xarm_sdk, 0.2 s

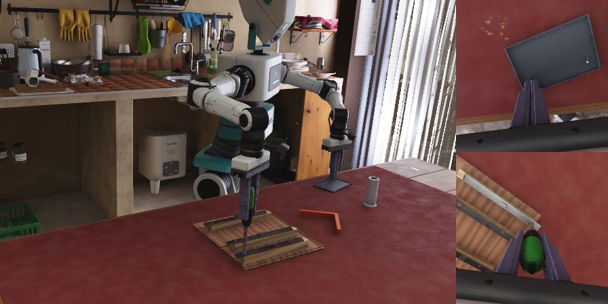R 264 -755 158, 0 -2 -100, -23 -97 1, 30. L 413 66 22, 1 -1 -100, -60 -80 0, 0. Base. Camera 569 -1942 702, -28 91 -29, 95 31 5
right.set_servo_cartesian([263.6, -755.4, 158.1, 179.2, -0.3, -13.0])
right.set_gripper_position(202)
left.set_servo_cartesian([413.4, 65.9, 21.7, 179.8, -0.6, -36.7])
left.set_gripper_position(2)
base.move(0.0, 0.0, 0.0)

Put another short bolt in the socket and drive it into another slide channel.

right.set_servo_cartesian([265.6, -755.1, 153.7, 179.6, -0.7, -12.9])
right.set_gripper_position(135)
left.set_servo_cartesian([413.6, 65.7, 19.9, 179.8, -0.5, -36.7])
left.set_gripper_position(31)
